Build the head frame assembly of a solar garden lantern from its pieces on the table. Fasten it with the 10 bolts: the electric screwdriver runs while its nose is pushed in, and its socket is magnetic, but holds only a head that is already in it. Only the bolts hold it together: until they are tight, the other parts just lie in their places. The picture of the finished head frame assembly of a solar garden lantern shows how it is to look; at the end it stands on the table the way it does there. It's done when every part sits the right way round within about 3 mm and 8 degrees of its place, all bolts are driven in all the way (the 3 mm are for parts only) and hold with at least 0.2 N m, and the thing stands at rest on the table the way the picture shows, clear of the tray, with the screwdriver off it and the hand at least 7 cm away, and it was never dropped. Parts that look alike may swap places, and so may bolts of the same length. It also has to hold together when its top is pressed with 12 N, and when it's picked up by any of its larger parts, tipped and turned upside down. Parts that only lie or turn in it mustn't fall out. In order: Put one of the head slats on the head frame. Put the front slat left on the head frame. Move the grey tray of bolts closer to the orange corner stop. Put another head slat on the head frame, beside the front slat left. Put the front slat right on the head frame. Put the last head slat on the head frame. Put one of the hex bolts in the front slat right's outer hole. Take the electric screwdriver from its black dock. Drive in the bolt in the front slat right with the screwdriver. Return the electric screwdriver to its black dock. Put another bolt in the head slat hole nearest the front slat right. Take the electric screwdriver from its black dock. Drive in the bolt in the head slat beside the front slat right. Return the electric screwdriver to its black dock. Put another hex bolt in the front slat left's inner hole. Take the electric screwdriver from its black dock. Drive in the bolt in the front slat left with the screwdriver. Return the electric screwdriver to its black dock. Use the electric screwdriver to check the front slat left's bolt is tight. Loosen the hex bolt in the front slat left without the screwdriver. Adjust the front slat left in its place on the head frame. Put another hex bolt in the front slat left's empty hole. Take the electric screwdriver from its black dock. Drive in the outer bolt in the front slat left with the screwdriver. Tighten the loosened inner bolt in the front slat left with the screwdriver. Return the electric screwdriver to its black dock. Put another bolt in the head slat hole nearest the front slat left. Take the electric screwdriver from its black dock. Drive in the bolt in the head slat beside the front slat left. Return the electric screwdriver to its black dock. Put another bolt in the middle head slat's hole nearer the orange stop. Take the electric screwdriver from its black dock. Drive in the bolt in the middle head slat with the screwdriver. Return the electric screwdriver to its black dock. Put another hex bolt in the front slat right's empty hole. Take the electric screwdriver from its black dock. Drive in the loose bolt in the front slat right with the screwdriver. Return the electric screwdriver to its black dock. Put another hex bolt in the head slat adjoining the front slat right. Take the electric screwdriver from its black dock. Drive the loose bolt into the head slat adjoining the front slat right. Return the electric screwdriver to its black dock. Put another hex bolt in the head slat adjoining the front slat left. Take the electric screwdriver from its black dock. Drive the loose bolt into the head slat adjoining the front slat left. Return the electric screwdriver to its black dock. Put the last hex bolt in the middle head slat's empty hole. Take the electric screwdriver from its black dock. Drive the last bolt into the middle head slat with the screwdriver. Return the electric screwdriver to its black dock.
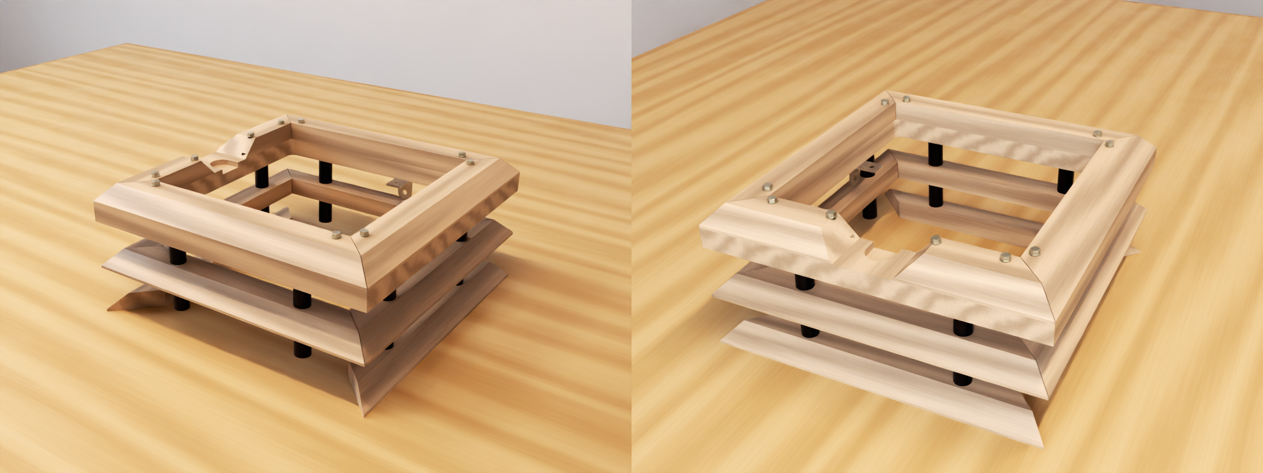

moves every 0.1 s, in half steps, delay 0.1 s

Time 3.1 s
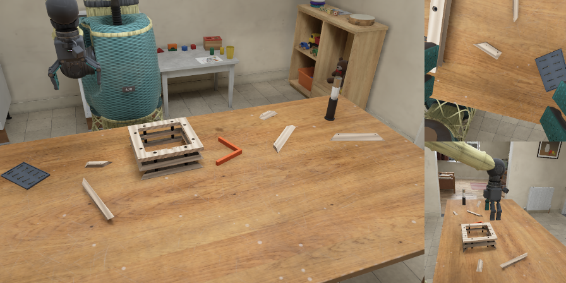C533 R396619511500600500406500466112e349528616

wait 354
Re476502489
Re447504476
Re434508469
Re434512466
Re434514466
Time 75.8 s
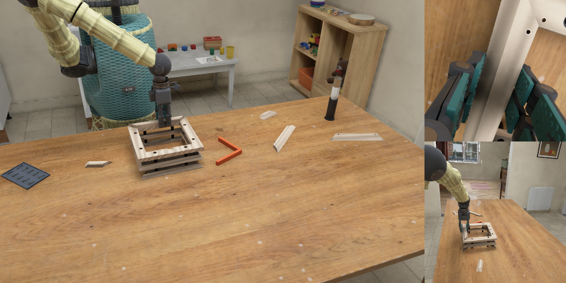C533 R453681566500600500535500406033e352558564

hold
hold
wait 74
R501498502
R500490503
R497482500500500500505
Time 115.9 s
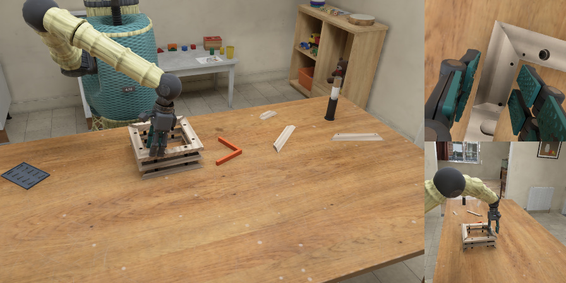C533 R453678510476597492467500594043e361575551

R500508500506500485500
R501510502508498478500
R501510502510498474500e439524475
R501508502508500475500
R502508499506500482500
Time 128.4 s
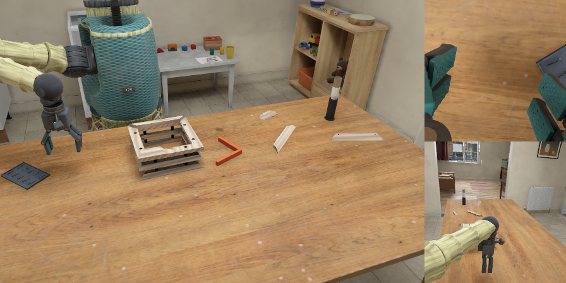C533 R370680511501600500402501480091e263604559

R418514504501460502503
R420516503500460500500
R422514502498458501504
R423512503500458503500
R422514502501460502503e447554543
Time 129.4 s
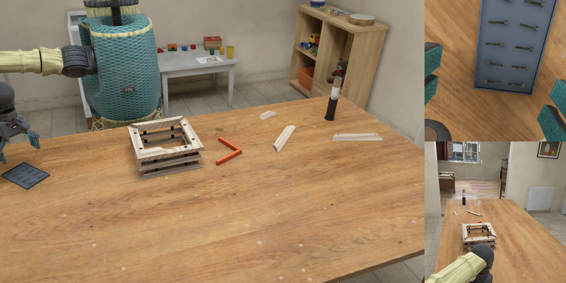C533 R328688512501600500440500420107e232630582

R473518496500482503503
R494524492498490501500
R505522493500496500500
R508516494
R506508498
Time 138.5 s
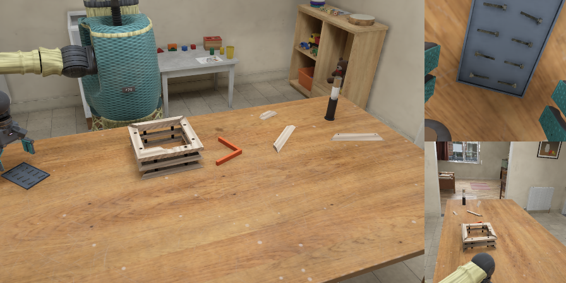C533 R325694510500600500450500413110e230634584

R512510493
R521520488
R526528484500498500496
R529530482
R529530485500500500497e523492471
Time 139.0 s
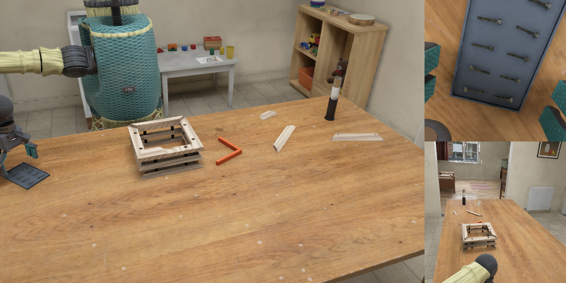C533 R328698507500600500450500413107e233631580

R521528488500500500500
R512522493
R505514496
R503508500
hold
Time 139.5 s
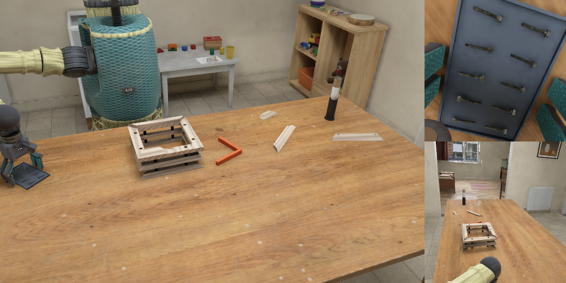C533 R333705505500600500451500413104e237630575

R501500502500500500503
R500500500500500500503
R500500500500500500496
hold
hold
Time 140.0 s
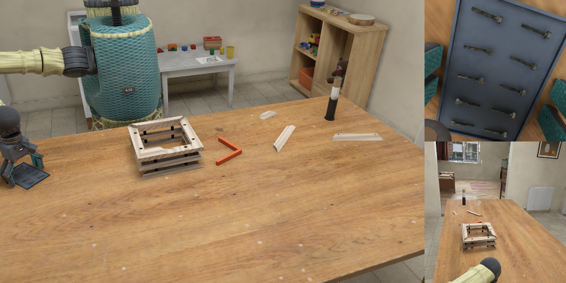C533 R333705504500600500451500413107e237630575

R503498500
hold
hold
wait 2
R500500500500500500482
hold
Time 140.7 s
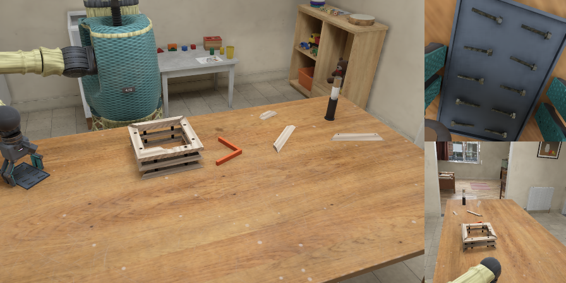C533 R333705504500600500451500413102e238630575

R501498502
hold
hold
hold
hold
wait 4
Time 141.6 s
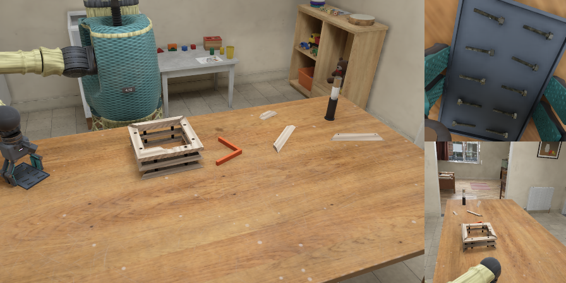C533 R333705505500600501451501413096e238630575

hold
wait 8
R500496500
R500492500
R500484500
R501472502
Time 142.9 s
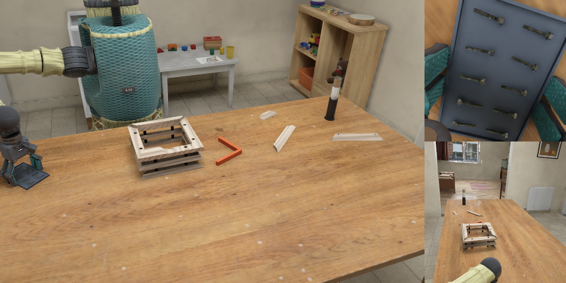C533 R333705504500600501451501413096e237630575

R503460503
R503446503
R506438501
R510432500
R517428502
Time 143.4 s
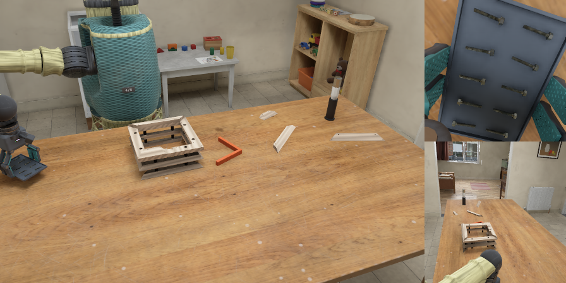C533 R333694504500600500451500413096e237627576

R524424504e511478491
R537424504
R551430500500502500500
R567442497
R578456498498502501500
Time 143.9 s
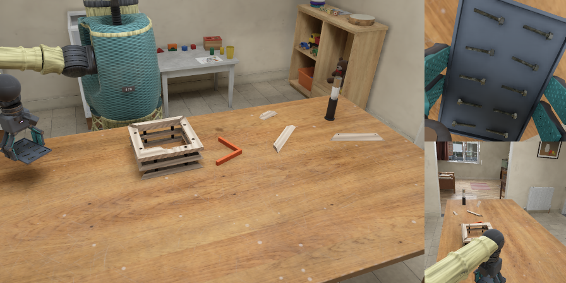C533 R343677505500600501450501413096e242619573

R582472500
R587482502499502498500e560462459
R589488502
R589494505500502500500
R589496502500502500500e568470460
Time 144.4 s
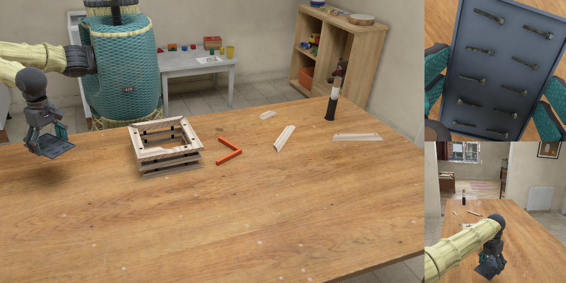C533 R365672504500600500449500414096e258607562

R589496502499502498500
R588496501499502498500
R588492504499502498500e572476465
R591492504500502500500
R589494502500502500500
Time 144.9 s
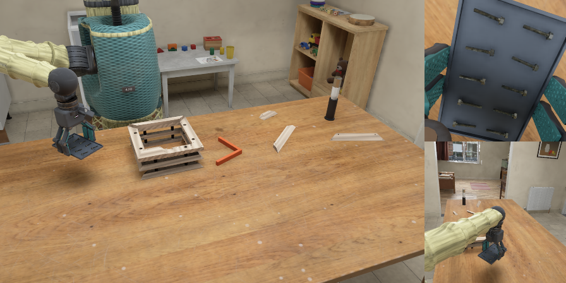C533 R389672505500600500447500415096e278599552

R589496502499502498500e577484471
R589496502499502498500
R588496504499502498500
R588494504499504498500e578488478
R585492503
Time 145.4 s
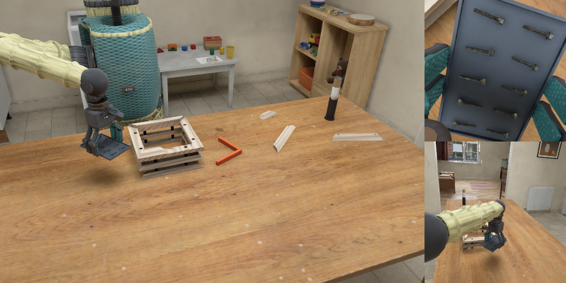C533 R413673505500600500445500417096e299594544

R584494499500502500500
R584492499e580496484
R587494502499502498500
R587494502
R589492502499502498500e582500490
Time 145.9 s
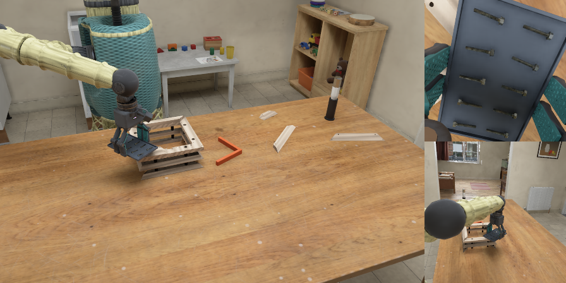C533 R436673505500600500443500418096e321592539

R589492502
R587494499500502500500
R587492499499504498500e584506499
R589494502
R589496502499502498500
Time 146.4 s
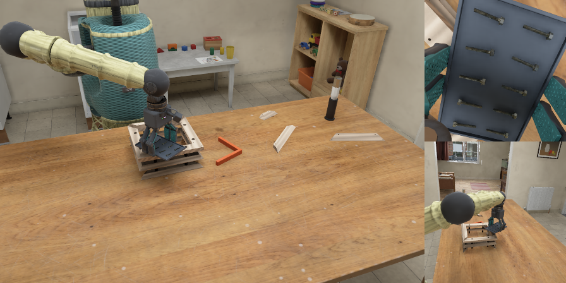C533 R460672506500600501441500419096e344593538

R588494504e585512503
R587492502499502498500
R584494499
R584494499497502500500e585518513
R587496499497504500500
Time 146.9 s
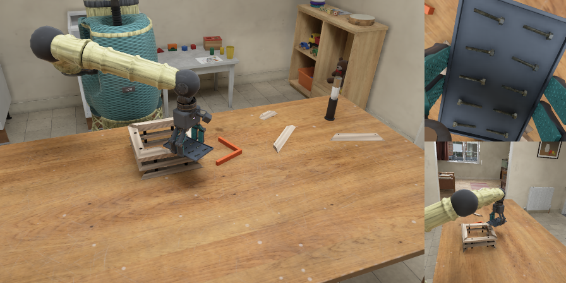C533 R484673506500600501440501420096e368596539

R588496501
R587494499
R585494500499502498500e589532524
R585500500
R580508500499502498500
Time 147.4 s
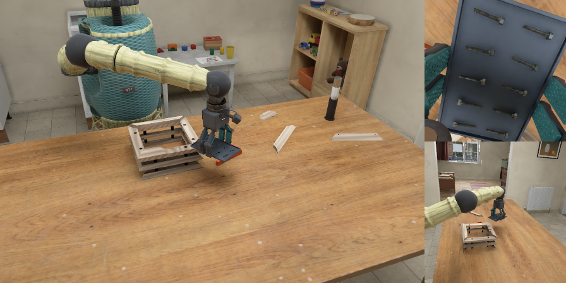C533 R508673506500600501438501422096e392604545

R574516502497502500500
R565526501497502500500
R557538500
R543546496499502498500e549554517
R529550495
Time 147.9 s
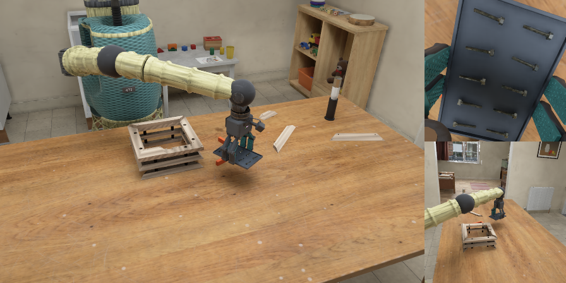C533 R526682507500600501437500422096e414616553

R515548496
R507544499
R502540499
R500536497
R500528497
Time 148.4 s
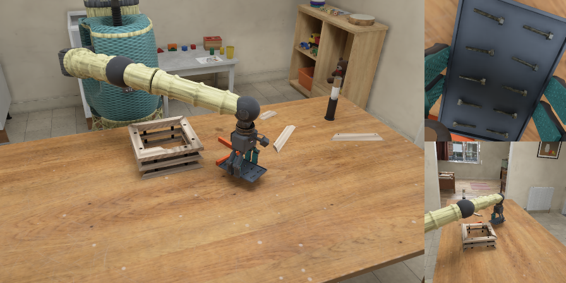C533 R530696506500600500437500423096e420626555

R500524500
R500518500
R498512501
R498506501
R498502501
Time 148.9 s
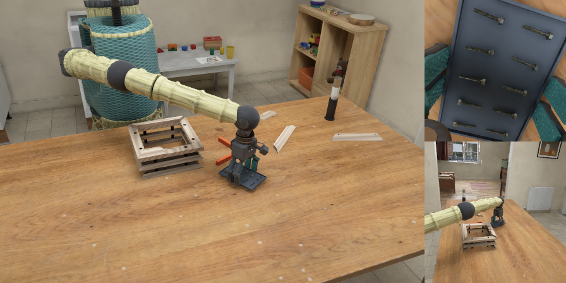C533 R530703506500600500436500423096e421629554

hold
hold
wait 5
R500494500
R500498500
R498500501
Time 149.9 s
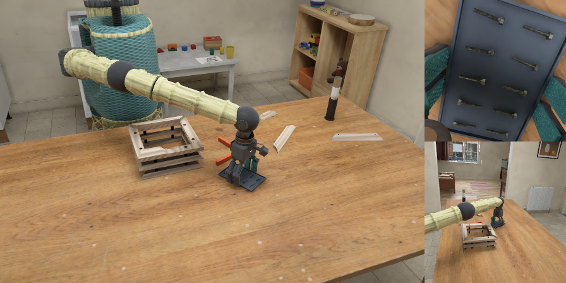C533 R530704506500600500436500423096e421630554

R497500500
Re499510496
R500496500
R498498501
R498498501
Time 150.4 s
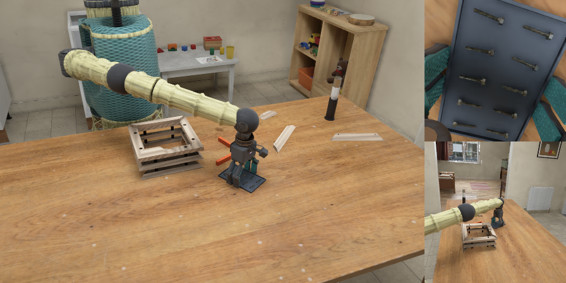C533 R530705506500600500436500423096e420632553

R498492501500500500500
hold
hold
hold
hold
hold
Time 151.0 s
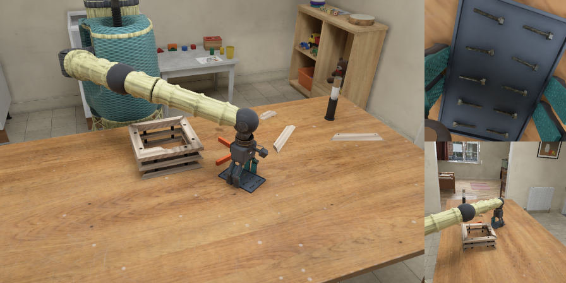C533 R530705506500600500437501423096e420632553

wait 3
R500498500498500501514
R500498500498500501510
R500498503
R500502503
hold
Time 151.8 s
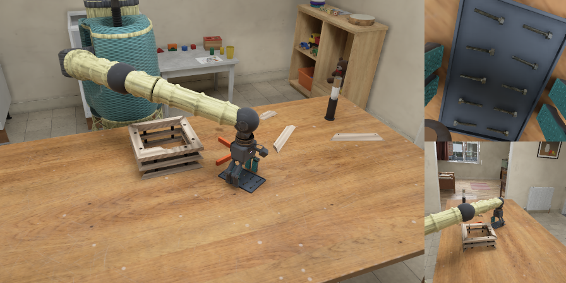C533 R530705506500600500437500423106e421632554

hold
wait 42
R500496500
R500490500
R500480500e500480500
R500468500
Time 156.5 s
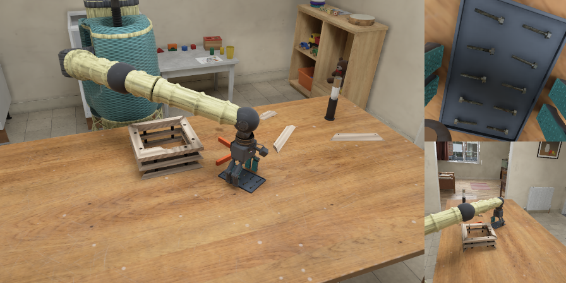C533 R530704506500600500437500423106e421631554

R500458500e499458498
R500454503e499450498
R500442500e499438496
R501438502e500436497
R500432500e501430494
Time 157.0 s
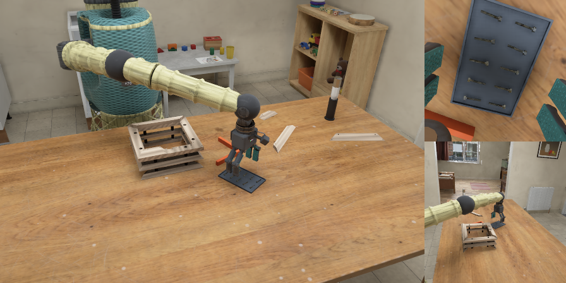C533 R530691506500600500437500423106e420620554

R500428500e501424494
R500426500e501420492
R503424500e501418489
R502426499e501418486
R502428499e502416483
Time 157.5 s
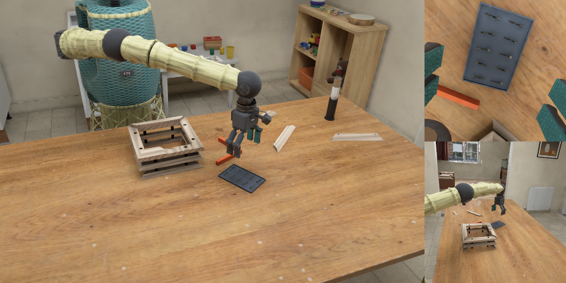C533 R530671506501600499437500423106e420602556

R503430500e502418480
R503436500e502422477
R502444499e503426475
R503450497e503430472
R504458499e503438472
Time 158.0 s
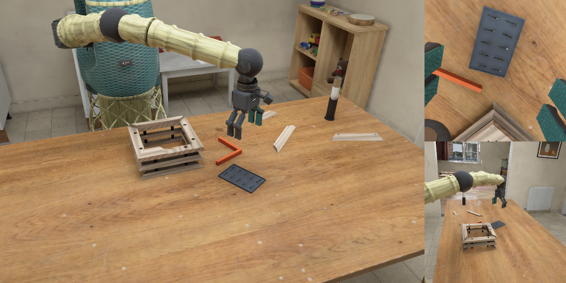C533 R529654506501600499437500423106e420585557

R503468500e503446472
R502478499e503456472
R502488499e501470473
Re502482477
Re502488480
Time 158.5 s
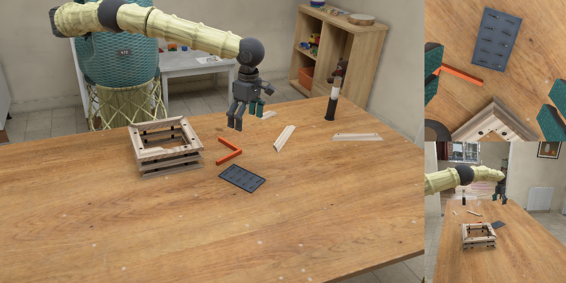C533 R530648506501600499437500423106e420576556

Re501492486
R502500499
hold
hold
hold
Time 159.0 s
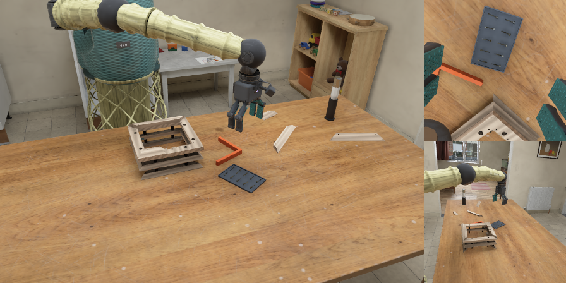C533 R530648506500600500437500423106e421576554

hold
hold
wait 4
R496498501
R490496503
R477494503500498500500
